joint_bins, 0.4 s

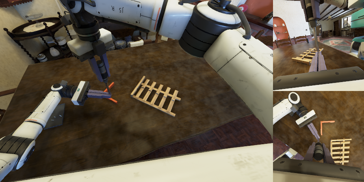R joints 98 -7 -85 61 -85 97 27, 479 89 282, 0 0 -100, 67 -75 0, 29. L joints 36 24 -27 51 117 -95 78, 481 100 135, -17 -98 -11, -99 17 0, 2. Torso joints 394. Base. Head -7 53. Camera 144 -9 595, 60 -8 -80, -13 -99 0

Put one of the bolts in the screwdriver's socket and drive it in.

128 128 129 127 128 129 92 0 128 128 128 128 128 128 128 0 128 128 128 128 128 128
